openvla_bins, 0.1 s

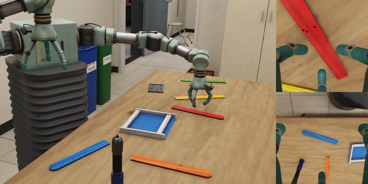R -344 -106 1187, -3 94 34, 79 -19 58, 142, tips 0 -82 147, 71 41 147, -71 41 147. L 308 61 1654, -2 94 34, -50 29 -82, 60, tips 0 38 140, 33 -19 139, -33 -19 139. Base. Camera 1421, 2 -94 -34

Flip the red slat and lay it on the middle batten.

128 128 128 128 128 128 255 128 128 128 128 128 128 128 128 128 128 129 129 128 128 128 108 128 128 128 128 128 128 128 128 128 128 128 128
